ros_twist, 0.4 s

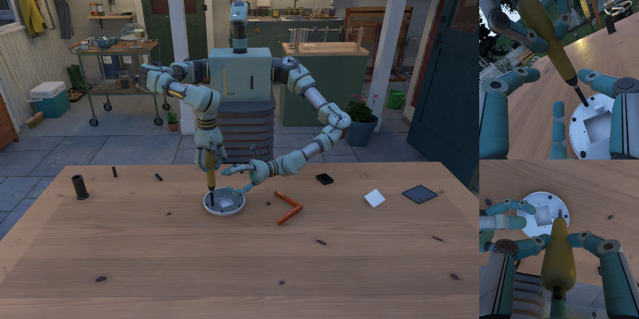R 581 -106 953, -1 0 -100, -26 -97 0, 22, tips 0 -19 145, 17 9 144, -16 8 145. L 572 -47 897, 34 -94 0, -94 -34 0, 58, tips 0 37 147, 32 -19 147, -31 -19 146. Base. Camera 1535 1 1545, -86 -1 -51, 0 100 -1

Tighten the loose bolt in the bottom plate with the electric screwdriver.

right_twist: {linear: {x: 0.000, y: 0.000, z: 0.000}, angular: {x: 0.00, y: 0.00, z: 0.00}}
right_gripper: {position: 0.007}
right_thumb: {thumb_x: 0.000, thumb_y: 0.000, thumb_z: 0.000}
right_index: {index_x: 0.000, index_y: 0.000, index_z: 0.000}
right_middle: {middle_x: 0.000, middle_y: 0.000, middle_z: 0.000}
left_twist: {linear: {x: 0.000, y: 0.000, z: 0.000}, angular: {x: 0.00, y: 0.00, z: 0.00}}
left_gripper: {position: 0.058}
left_thumb: {thumb_x: 0.000, thumb_y: 0.000, thumb_z: 0.000}
left_index: {index_x: 0.000, index_y: 0.000, index_z: 0.000}
left_middle: {middle_x: 0.000, middle_y: 0.000, middle_z: 0.000}
cmd_vel: {linear: {x: 0.000, y: 0.000}, angular: {z: 0.000}}
